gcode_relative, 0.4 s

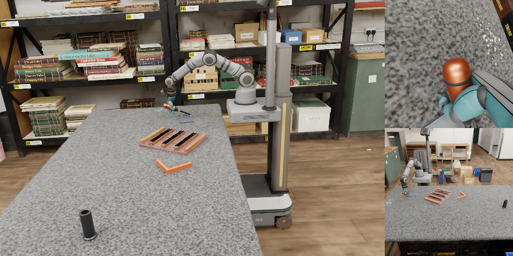R 544 -56 47, -27 50 -82, 37 -73 -57, 0, tips 13 34 102, 18 40 103, 4 37 101. Base. Camera 360 2041 743, 3 -93 -36, -100 -1 -6

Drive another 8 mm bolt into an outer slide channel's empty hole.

G91 G1 X-3.5 Y9.6 Z-8.4 A0.1 B0.9 C-0.4 S0.0
